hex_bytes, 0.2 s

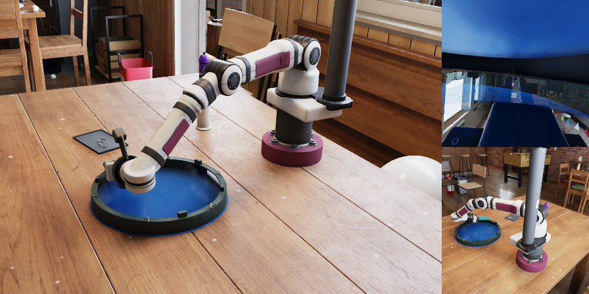R -250 538 1081, -42 32 85, -90 0 -44, 11. Camera 585, 1 41 91, 100 -3 0

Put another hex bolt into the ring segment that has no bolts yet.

800800800800800800DC7
